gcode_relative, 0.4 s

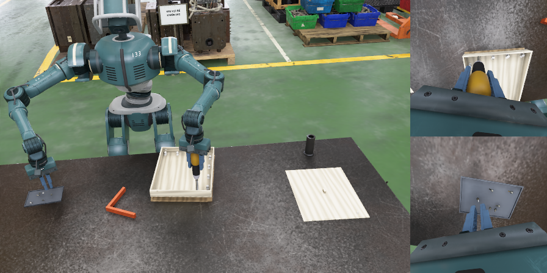R 496 -341 48, 0 1 -100, 49 -87 -1, 10. L 601 289 177, 2 -2 -100, -42 -91 1, 36. Base. Camera 1708 281 1035, -84 4 -55, 7 100 -4

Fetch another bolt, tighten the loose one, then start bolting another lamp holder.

T1 G91 G1 X-2.3 Y-1.0 Z-24.0 A0.0 B0.0 C-1.8 S9.8
T2 G91 G1 X0.5 Y0.1 Z-5.3 A0.0 B0.0 C0.0 S0.2
